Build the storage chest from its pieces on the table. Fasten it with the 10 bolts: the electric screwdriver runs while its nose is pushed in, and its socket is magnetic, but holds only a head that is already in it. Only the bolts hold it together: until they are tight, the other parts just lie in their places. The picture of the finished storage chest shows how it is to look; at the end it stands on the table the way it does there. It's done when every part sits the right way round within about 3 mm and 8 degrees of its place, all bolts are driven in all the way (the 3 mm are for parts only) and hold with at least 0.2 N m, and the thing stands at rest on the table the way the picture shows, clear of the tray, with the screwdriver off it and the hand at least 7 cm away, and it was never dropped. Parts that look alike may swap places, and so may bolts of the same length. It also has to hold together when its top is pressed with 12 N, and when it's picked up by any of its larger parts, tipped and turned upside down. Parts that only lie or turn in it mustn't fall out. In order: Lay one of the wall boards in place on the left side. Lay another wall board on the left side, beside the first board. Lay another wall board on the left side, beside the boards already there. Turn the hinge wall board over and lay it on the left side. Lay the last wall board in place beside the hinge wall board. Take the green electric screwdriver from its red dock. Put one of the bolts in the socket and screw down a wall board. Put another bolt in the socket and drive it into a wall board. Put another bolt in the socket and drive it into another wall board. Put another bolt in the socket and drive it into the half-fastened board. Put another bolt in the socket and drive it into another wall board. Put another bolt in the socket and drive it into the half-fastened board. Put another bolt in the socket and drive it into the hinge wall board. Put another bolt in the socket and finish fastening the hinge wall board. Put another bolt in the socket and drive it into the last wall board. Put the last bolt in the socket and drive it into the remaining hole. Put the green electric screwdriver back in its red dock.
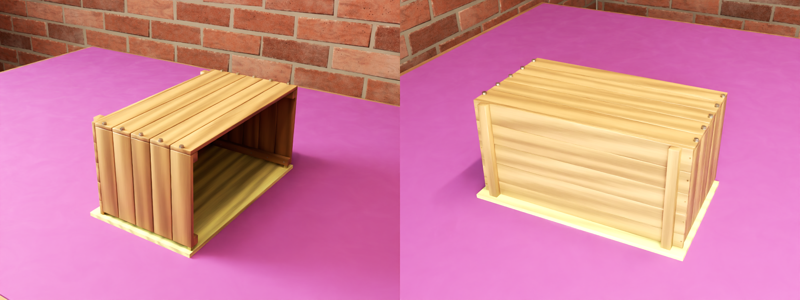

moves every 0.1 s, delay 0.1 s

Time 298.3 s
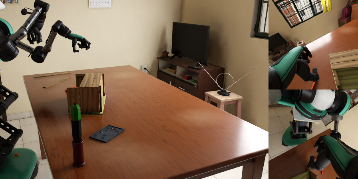C518 R359557639516598488421520557020t516522606i517572607m506543574r490541566l479539560e345552572 L414577688527594481408519466026t516481607i516425608m506456574r490460566l479461559e329588732

L469527528501510503500
L469526528501510503500e466517535
L469525529501510504500
L469526531501510504500
L470526531501511503500
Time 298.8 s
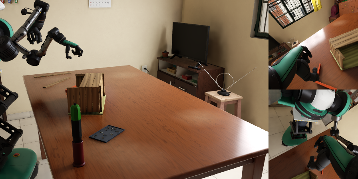C518 R359557639516598488421520557020t516522606i517572607m506543574r490541566l479539560e345552572 L398591702518596479402515483026t516481607i516425608m506456574r490460566l479461559e313598750

L470527529501511503500
L470528529501510503500
R500500500 L469528530502510503500
L469528531502510503500
L469529531501510503500
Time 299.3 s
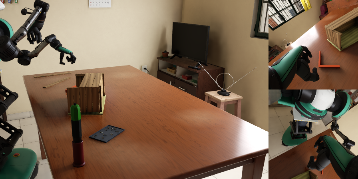C518 R359557639516598488421520557020t516522606i517572607m506543574r490541566l479539560e345552572 L382605718510597479401511502026t516481607i516425608m506456574r490460566l479461559e289600765

L469529531501510503500
L468528530501510503500
L469527530501510503500
L470526529502510503500e463489505
L471526529502510504500
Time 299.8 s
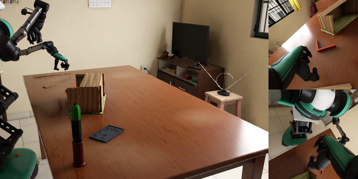C518 R359557639516598488421520557020t516522606i517572607m506543574r490541566l479539560e345552572 L365620734502598479402506520026t516481607i516425608m506456574r490460566l479461559e264594774

L470528528501510504500
L471529526501509503500
L475528523501508502500
L483525516501506502500
L492521508
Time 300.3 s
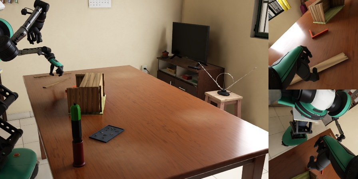C518 R359557639516598488421520557020t516522606i517572607m506543574r490541566l479539560e345552572 L351634747494598482407501536026t516481607i516425608m506456574r490460566l479461559e249591773

L498515502
hold
hold
hold
hold
hold
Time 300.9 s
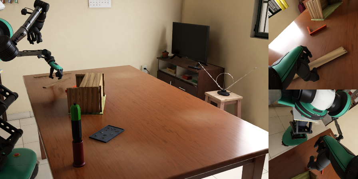C518 R359557639516598488421520557020t516522606i517572607m506543574r490541566l479539560e345552572 L350639748493598482407500537026t516481607i516425608m506456574r490460566l479461559e248592772

hold
hold
L499500500
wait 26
L500500500
L500506499
L501512498
L501514498501500500500
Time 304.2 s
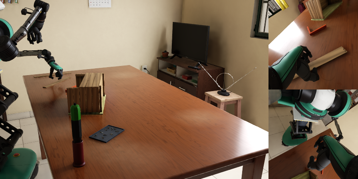C518 R359557639516598488421520557020t516522606i517572607m506543574r490541566l479539560e345552572 L349640748493598482407500537026t516481607i516425608m506456574r490460566l479461559e248592772

L500512499
L499509499
L499508499
L500505500
hold
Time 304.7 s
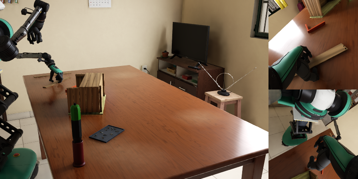C518 R359557639516598488421520557020t516522606i517572607m506543574r490541566l479539560e345552572 L349647747493598483407500537026t516481607i516425608m506456574r490460566l479461559e248593771

hold
hold
Li500499500
hold
hold
hold
hold
hold
Lt500501500
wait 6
Li500501500
Lt500499500
Lt500496499i501504499m500500499r500500499
Lt500492499i501508498m500500497r500500497l500500497
Lt500490498i501509497
Lt501492498i501507498m500500497r500500497
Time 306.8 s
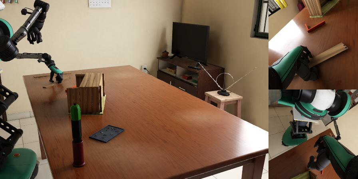C518 R359557639516598488421520557020t516522606i517572607m506543574r490541566l479539560e345552572 L350647747493598483407500537021t516478606i517428607m506456573r490460565l479461559e248594771

Lt501494499i501505499m500500497r500500497l501499498
Lt501493499i501506499m500500497l501499498
Lt501492498i501507498m500500497r500500497l500499498
Lt501491498i501508498m500500497r500499497l500500498
Lt501491497i501509497m500500497l500500498
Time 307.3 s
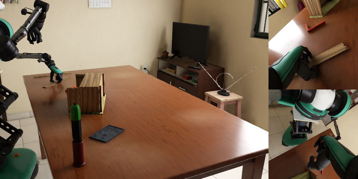C518 R359557639516598488421520557020t516522606i517572607m506543574r490541566l479539560e345552572 L350647747493598483407500537015t517474606i517432607m506456568r490460560l479460554e248593771

Lm500500497r500499498l500500498
Lm500500497r500499498
Lm500499498l500499499
Lr500499499l500499499
Lm500499499r499499499
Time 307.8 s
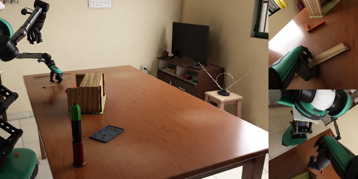C518 R359557639516598488421520557020t516522606i517572607m506543574r490541566l479539560e345552572 L350647747493598483407500537016t517474606i517432607m506455563r490458556l479459551e248593771

Ll500499499
Lr500499499
hold
Lr500499500
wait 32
Lt500491497
hold
hold
hold
hold
hold
hold
hold
hold
hold
hold
hold
hold
hold
hold
hold
hold
hold
hold
hold
hold
hold
hold
hold
hold
hold
hold
hold
hold
hold
hold
hold
Rt500497500i500503500 L500499500
R501499503502502500500t500496500i500504500 L499492500
R503498505505504499500e497498495 L499484500
R504498507509506499500 L500475498499500501500
R504497508511508499500 L502469496497499504500
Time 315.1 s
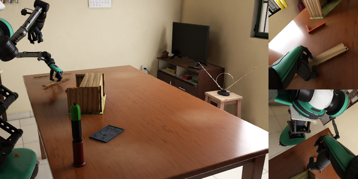C518 R360557640516598492423518561025t517519606i517575607m506543574r490541566l479539560e345552571 L349643747493598483407500537016t516474607i517432607m506455563r490457556l478458551e248593771

R504498509512508500500 L506466492495498509500
R505498511512508500500 L509464488493498513500
R506498511512509500500 L510463485491498516500
R507498510512509499500 L510462484490497517500
R506497510512508499500 L510461485490496517500
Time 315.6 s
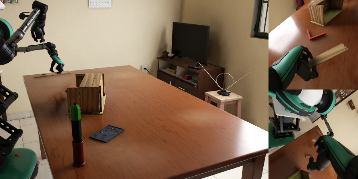C518 R362556646517598510433504575026t517519606i517576607m506543574r490541566l479539560e342555567 L352624741474592471407485534016t516474607i517432607m506455563r490457556l478458551e258587778

R505497511512508499500 L509461486491497517500
R505498511512508500500 L510462486490497517500
R505499511512509500500 L510464486490497517500
R505500511512509499500e491507490 L511464486490497517500
R505500511512508499500 L510464485490497517500
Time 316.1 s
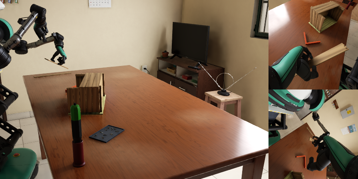C518 R365555653520594528446488583026t517519606i517576607m506543574r490541566l479539560e339560564 L356604733450574455413463534016t516474607i517432607m506455563r490457556l478458551e278583781

R505500511512508499500 L509464484490497518500
R505501511512509500500 L508465483491497518500e532496492
R505502511512509500500 L510466483491497517500e529491494
R505502510512508499500 L511468482490496517500e527488494
R504502509512508499500 L511471480490496517500e524489493
